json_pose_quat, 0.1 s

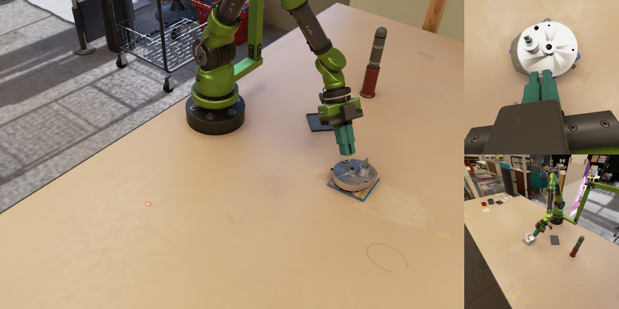R 393 51 62, 50 -24 -83, -43 -90 0, 6. Camera 749 -820 841, -48 57 -66, 77 64 0
{"arm": {"position": [0.393, 0.051, 0.062], "rotation": [0.066, 0.933, -0.212, 0.282], "gripper": 0.006}}

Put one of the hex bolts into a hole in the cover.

{"arm": {"position": [0.393, 0.050, 0.057], "rotation": [0.067, 0.933, -0.213, 0.284], "gripper": 0.000}}
